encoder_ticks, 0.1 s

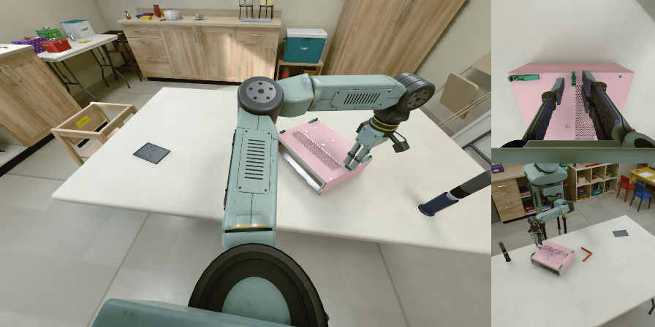R joints -10 109 91 90 71 90 66, 669 -320 143, 0 0 -100, -58 82 0, 29. Torso joints 604. Base. Camera 233 11 571, 65 9 -75, 13 -99 0
1930,3290,3080,3066,2855,3067,2798,29,604,0,0,2048

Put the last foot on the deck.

1930,3289,3081,3067,2856,3065,2795,22,604,0,0,2048
